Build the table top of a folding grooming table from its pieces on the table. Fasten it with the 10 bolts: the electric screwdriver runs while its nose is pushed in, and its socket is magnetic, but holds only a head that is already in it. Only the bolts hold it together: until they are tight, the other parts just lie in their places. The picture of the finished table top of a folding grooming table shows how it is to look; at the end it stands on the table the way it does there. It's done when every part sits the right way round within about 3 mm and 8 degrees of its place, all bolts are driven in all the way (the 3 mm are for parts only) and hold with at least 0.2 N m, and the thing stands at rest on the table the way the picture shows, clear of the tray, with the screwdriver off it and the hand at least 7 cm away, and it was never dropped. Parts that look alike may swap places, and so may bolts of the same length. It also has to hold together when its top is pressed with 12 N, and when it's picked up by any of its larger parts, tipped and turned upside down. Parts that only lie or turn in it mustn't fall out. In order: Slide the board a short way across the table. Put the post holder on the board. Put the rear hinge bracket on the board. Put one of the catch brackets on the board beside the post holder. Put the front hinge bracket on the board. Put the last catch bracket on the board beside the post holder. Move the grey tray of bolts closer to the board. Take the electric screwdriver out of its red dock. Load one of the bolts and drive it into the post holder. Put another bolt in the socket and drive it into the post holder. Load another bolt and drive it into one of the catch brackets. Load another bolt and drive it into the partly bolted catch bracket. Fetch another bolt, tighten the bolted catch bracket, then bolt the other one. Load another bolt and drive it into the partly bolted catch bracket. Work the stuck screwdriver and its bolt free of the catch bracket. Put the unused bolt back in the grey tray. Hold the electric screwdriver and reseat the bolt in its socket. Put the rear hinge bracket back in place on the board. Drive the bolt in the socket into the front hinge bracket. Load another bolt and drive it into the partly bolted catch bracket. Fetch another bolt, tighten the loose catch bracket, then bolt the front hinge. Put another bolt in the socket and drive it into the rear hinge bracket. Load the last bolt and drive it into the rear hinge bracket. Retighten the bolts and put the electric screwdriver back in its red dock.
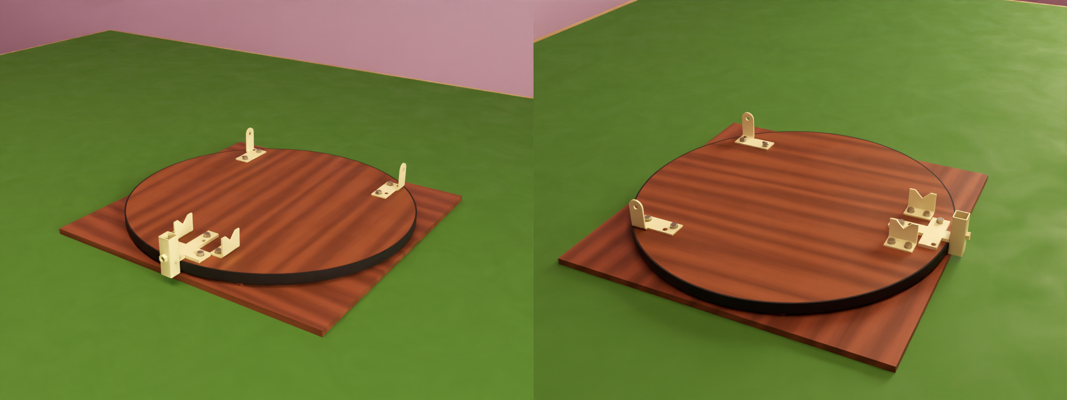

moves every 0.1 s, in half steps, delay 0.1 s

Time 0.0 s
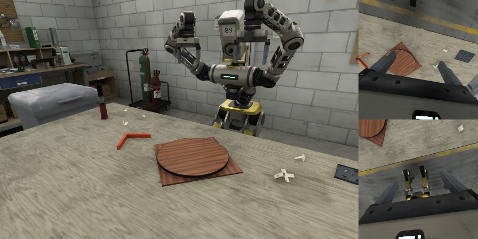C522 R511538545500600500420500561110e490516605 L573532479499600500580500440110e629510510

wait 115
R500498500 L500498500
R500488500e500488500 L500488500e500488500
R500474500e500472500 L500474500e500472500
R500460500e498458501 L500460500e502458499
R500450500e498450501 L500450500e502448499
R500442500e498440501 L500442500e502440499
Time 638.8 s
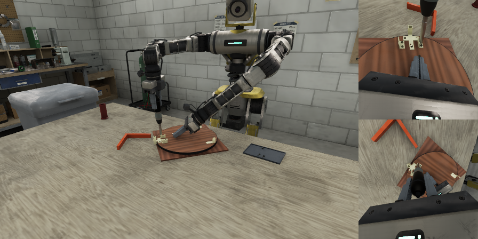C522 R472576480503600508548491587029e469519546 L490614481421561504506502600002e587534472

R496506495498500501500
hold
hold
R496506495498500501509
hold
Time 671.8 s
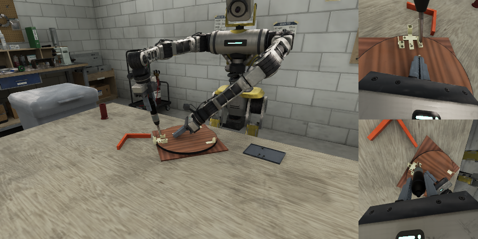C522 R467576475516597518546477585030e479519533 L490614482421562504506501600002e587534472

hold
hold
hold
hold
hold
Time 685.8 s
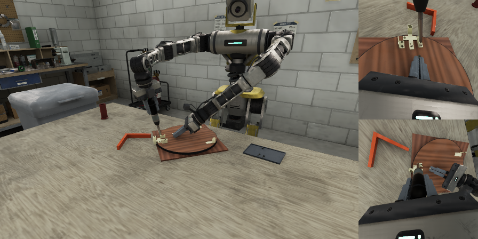C522 R468580475515597519583477550030e480521533 L490614482421561504506502600002e587534472

hold
hold
hold
hold
hold
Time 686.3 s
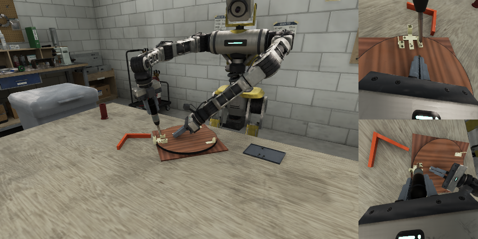C522 R468580475515597519583477550030e480521533 L490614482421561504506502600002e587534472

hold
hold
hold
hold
hold
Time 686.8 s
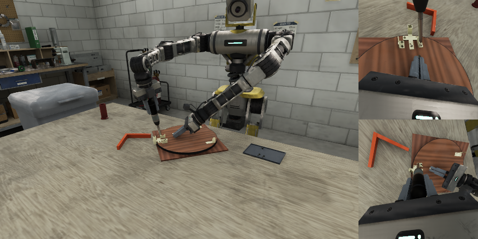C522 R468580475515597519583477550030e480521533 L490614482421561504506502600002e587534472

hold
hold
hold
hold
hold
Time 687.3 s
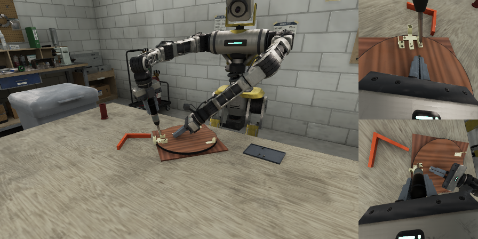C522 R468580475515597519583477550030e480521533 L490614482421561504506502600002e587534472

hold
hold
hold
hold
hold
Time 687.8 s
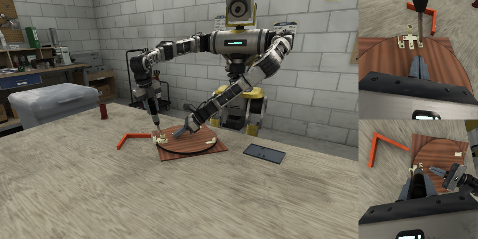C522 R468580475515597519583477550030e480521533 L490614482421561504506502600002e587534472

R494510495
R496508495500504503500
R495508496500510503500
R494508495502518503500
R495508494505528506500
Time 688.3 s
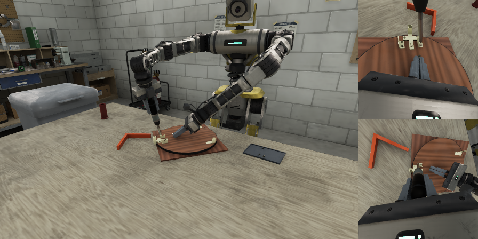C522 R468580475515597519585477548030e480521533 L490614482421562504506502600002e587534472

R496506495504540509500
R495506496505548511500
R494506495507550510500
R495506494507552512500
R494506495508552511500
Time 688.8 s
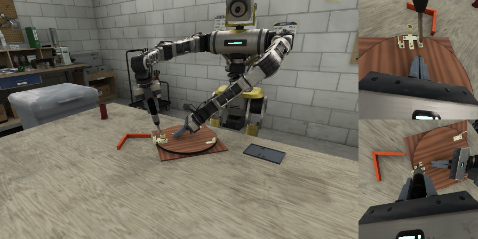C522 R469580475515597519598483513030e480521533 L490614482421562504506502600002e587534472

R494506495505546511500
R494506495504538509500
R494508495503530508500
R494508495501518504500
hold
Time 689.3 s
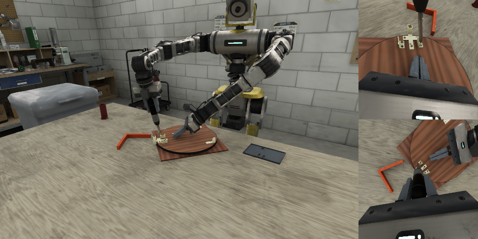C522 R469579475514597519596491475029e479521534 L490614482421561504506502600002e587534472

hold
hold
hold
hold
hold
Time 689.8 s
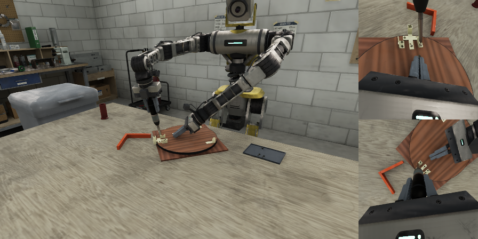C522 R469579475514597519595491471029e479521534 L490614482421562504506502600002e587534472

R492508496500502500500
hold
hold
hold
hold
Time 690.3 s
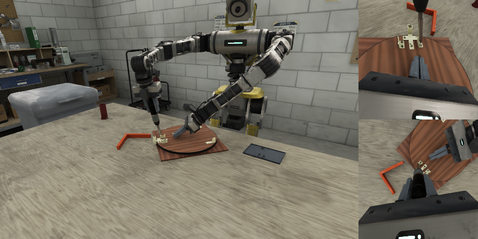C522 R469579475515597519595492471030e480521533 L490614482421561504506502600002e587534472

R492510493
R492508493
hold
hold
hold
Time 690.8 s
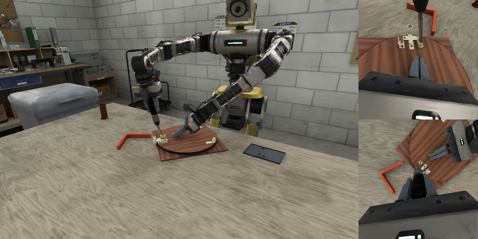C522 R469579475514597519595492471030e479521534 L490614482421561504506502600002e587534472

hold
hold
R492508496497500500500
R488508497496500498500
R486508498495500496500
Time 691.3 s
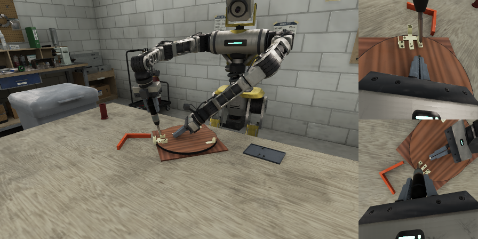C522 R469579476515597519595491471030e480521533 L490614482421561504506502600002e587534472

R485508496495502496500
R486508498495502496500
R485508496495502496500
R482510496494502495500
R482510496494502495500
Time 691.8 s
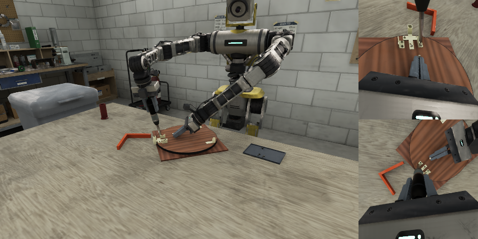C522 R468579477518597518595488470030e479521534 L490614482421562504506502600002e587534472

R482508496492502493500 L508544507
R480508497492504493500
R480510497494504492500
R479508498496504491500
R478508497 L505544506
